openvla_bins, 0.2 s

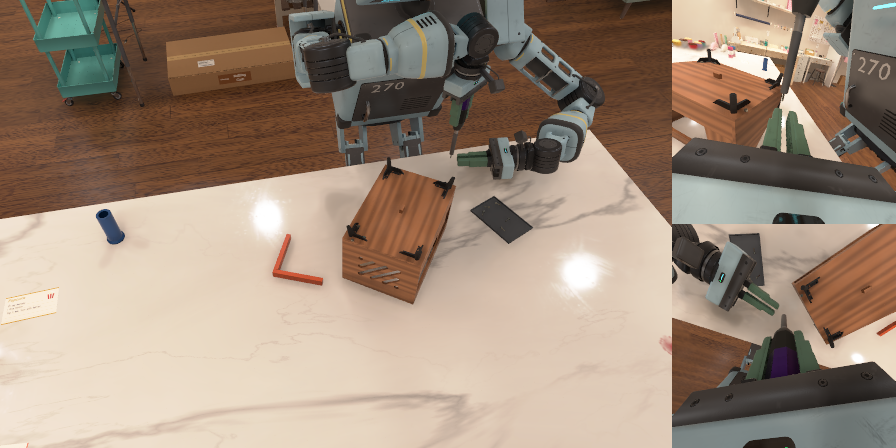R 293 -255 1194, 2 65 76, -70 56 -45, 29. L 327 -167 1304, -99 3 14, 7 -75 66, 8. Base. Camera 1082, -1 -65 -76

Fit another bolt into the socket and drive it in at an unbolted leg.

118 142 114 128 128 128 1 144 141 132 109 153 113 21 128 128 128
